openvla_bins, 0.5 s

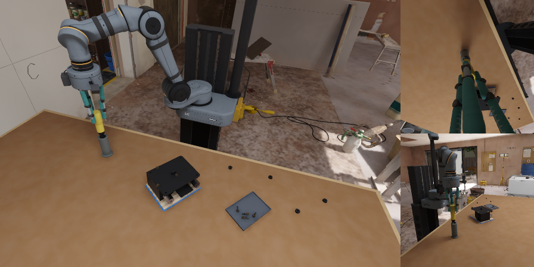R -406 -68 828, -8 77 63, 14 -62 77, 34. Base. Camera 704, 8 -77 -63

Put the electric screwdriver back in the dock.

128 130 130 128 128 128 0 128 128 128
